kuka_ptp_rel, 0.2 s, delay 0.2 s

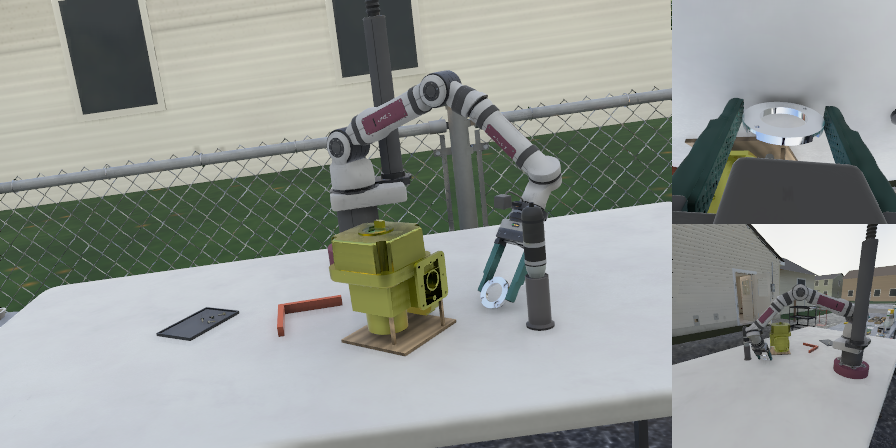R joints -46 63 72 -60 74 -70, 418 235 788, 29 -51 -81, 87 50 0, 63. Camera 1689 -28 1258, -97 -2 -23, 2 99 -14

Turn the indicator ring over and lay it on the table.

PTP_REL {A1 3.21, A2 -2.25, A3 2.38, A4 9.15, A5 -6.08, A6 -5.31}
GRIP(60.9)
